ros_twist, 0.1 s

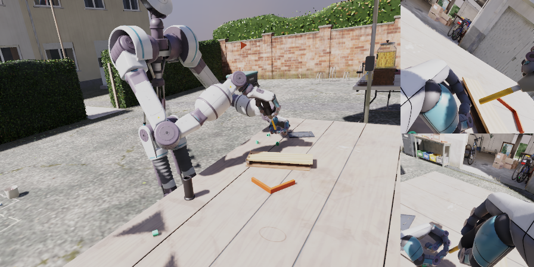R 556 209 991, 2 37 -93, 98 17 8, 25, tips 21 35 153, 33 80 154, 8 82 153. L 573 264 857, 11 -92 -37, -99 -12 1, 0, tips 24 -52 133, 28 -65 136, 9 -55 84. Base. Camera 1133 -1066 1352, -61 73 -31, 78 61 -11

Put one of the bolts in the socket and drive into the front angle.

right_twist: {linear: {x: -0.006, y: -0.025, z: 0.054}, angular: {x: 0.00, y: 0.00, z: 0.00}}
right_gripper: {position: 0.011}
right_thumb: {thumb_x: 0.000, thumb_y: 0.000, thumb_z: 0.000}
right_index: {index_x: 0.000, index_y: 0.000, index_z: 0.000}
right_middle: {middle_x: 0.000, middle_y: 0.000, middle_z: 0.000}
left_twist: {linear: {x: -0.010, y: -0.022, z: 0.048}, angular: {x: 0.00, y: 0.00, z: 0.00}}
left_gripper: {position: 0.000}
left_thumb: {thumb_x: 0.000, thumb_y: 0.000, thumb_z: 0.000}
left_index: {index_x: 0.000, index_y: 0.000, index_z: 0.000}
left_middle: {middle_x: 0.000, middle_y: 0.000, middle_z: 0.000}
cmd_vel: {linear: {x: 0.000, y: 0.000}, angular: {z: 0.00}}
